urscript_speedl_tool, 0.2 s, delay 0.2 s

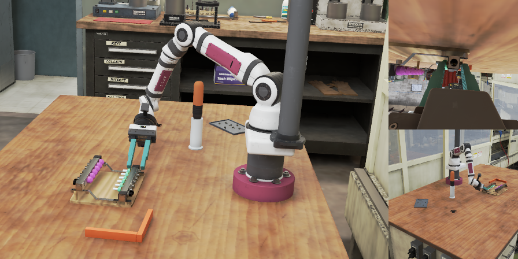R -137 616 1517, -7 50 -86, 100 0 -9, 27. Camera 652, 1 31 95, 100 -5 0

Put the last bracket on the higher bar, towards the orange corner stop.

speedl(in_tool([0.017, -0.042, -0.152, 0.04, 0.39, -0.36]), a=5)
rq_move(168)
